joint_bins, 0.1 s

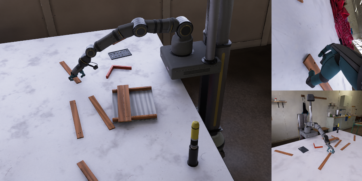R joints -5 74 -11 45 19 22 -38, 724 -3 776, 11 -29 -95, 93 37 0, 30, tips 13 10 91, 13 69 91, 6 36 62. Torso joints 512. Base. Camera 556 1587 1802, -10 -80 -59, -98 16 -6

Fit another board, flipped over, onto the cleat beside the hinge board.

128 130 128 126 128 128 129 94 128 128 128 128 128 128 128 128 128 128 128 128 128
